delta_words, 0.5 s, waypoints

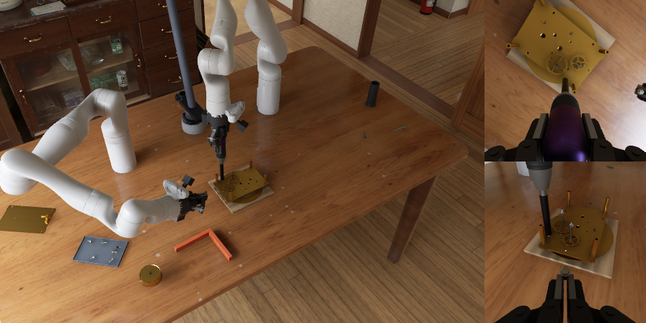R -135 1107 992, 54 49 69, 79 0 -61, 3. L -72 993 1129, 0 100 0, -37 0 -93, 33. Camera 1194, 0 69 72, 100 0 0

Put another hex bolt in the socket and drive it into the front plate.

R right 0 close 3 L down 10 tipleft 1 close 33
